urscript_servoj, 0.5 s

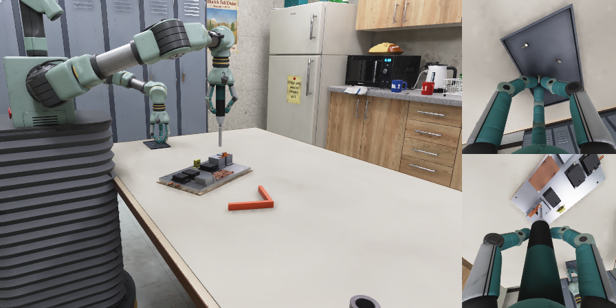R joints 116 33 -111 75 -100 105 55, 581 -230 236, 2 5 -100, -65 76 3, 24, tips 0 -23 146, 23 14 146, -10 5 146. L joints 93 46 -110 95 -114 86 -150, 519 282 17, 0 0 -100, -99 -11 0, 7, tips 0 12 146, 10 -6 146, -10 -6 146. Torso joints 270. Base. Camera -10 -1335 421, 48 83 -27, 87 -50 1
servoj([2.0195, 0.5761, -1.9339, 1.3116, -1.7369, 1.8403, 0.9525]) # right
rq_move(212) # right
set_thumb([0.000, -0.023, 0.146]) # right
set_index([0.023, 0.014, 0.146]) # right
set_middle([-0.010, 0.005, 0.146]) # right
servoj([1.6236, 0.8032, -1.9118, 1.6505, -1.9955, 1.4958, -2.6223]) # left
rq_move(242) # left
set_thumb([0.000, 0.012, 0.146]) # left
set_index([0.010, -0.006, 0.146]) # left
set_middle([-0.010, -0.006, 0.146]) # left
set_torso([0.270])
set_base([0.000, 0.000, 0.0000])

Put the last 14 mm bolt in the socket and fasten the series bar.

servoj([2.0216, 0.5742, -1.9347, 1.3091, -1.7366, 1.8435, 0.9500]) # right
rq_move(239) # right
set_thumb([0.001, 0.006, 0.129]) # right
set_index([-0.013, -0.009, 0.118]) # right
set_middle([0.025, -0.013, 0.113]) # right
servoj([1.6195, 0.8030, -1.9128, 1.6498, -1.9978, 1.4921, -2.6203]) # left
rq_move(255) # left
set_thumb([0.000, 0.005, 0.146]) # left
set_index([0.004, -0.003, 0.146]) # left
set_middle([-0.004, -0.003, 0.146]) # left
